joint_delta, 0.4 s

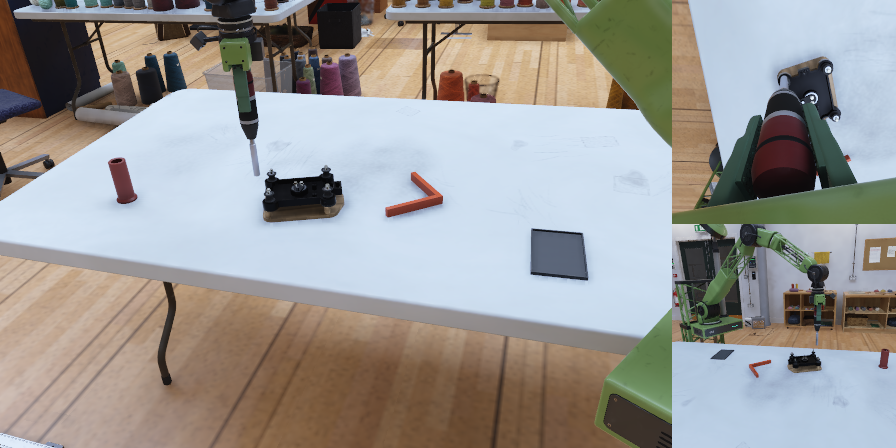R joints -10 43 81 1 55 -38, 964 158 253, 1 1 -100, 74 -68 0, 38. Torso joints 616. Base. Camera 1 750 653, 66 -54 -52, -67 -74 -7

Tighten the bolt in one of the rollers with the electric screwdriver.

R504499520501485520462
